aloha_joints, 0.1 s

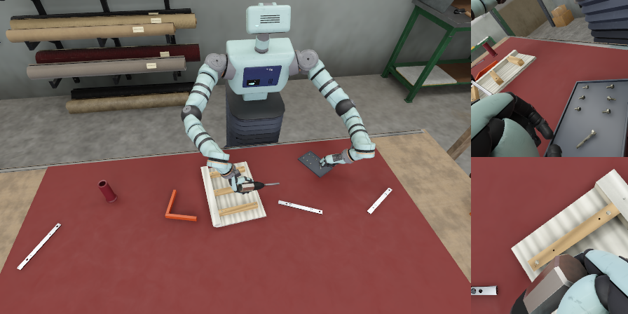R joints 76 43 -48 57 122 -90 122, 659 -140 113, -11 90 -41, 30 -37 -88, 24, tips 9 20 104, 18 59 106, 3 55 106. L joints 60 44 -28 60 138 -123 -32, 546 249 47, -21 0 -98, 13 99 -3, 2, tips 14 -28 90, 15 -50 92, 5 -36 62. Torso joints 181. Base. Camera 1255 -294 981, -66 10 -75, 13 99 1
[1.040, 0.759, -0.487, 1.044, 2.406, -2.151, -0.558, 0.03, 0.014, -0.028, 0.090, 0.015, -0.050, 0.092, 0.005, -0.036, 0.062, 1.318, 0.754, -0.845, 0.991, 2.127, -1.573, 2.129, 0.30, 0.009, 0.020, 0.104, 0.018, 0.059, 0.106, 0.003, 0.055, 0.106, 0.181, 0.000, 0.000, 0.000]

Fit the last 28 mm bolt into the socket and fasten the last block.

[0.989, 0.765, -0.477, 1.104, 2.381, -2.118, -0.562, 0.03, 0.014, -0.028, 0.090, 0.015, -0.050, 0.092, 0.005, -0.036, 0.062, 1.317, 0.756, -0.844, 0.994, 2.129, -1.573, 2.131, 0.12, 0.013, 0.042, 0.097, 0.017, 0.042, 0.100, 0.003, 0.048, 0.103, 0.182, 0.000, 0.000, 0.000]
